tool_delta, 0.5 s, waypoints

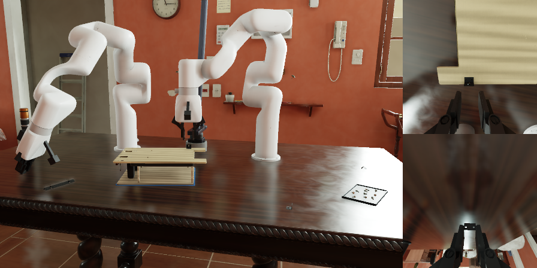R -629 339 1138, -49 87 9, -20 -1 -98, 19. L -49 247 1268, 0 100 -1, -100 0 0, 29. Camera 386, 0 19 98, 100 -1 0

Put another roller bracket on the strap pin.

R494500490501501500491 L500500500500500500499
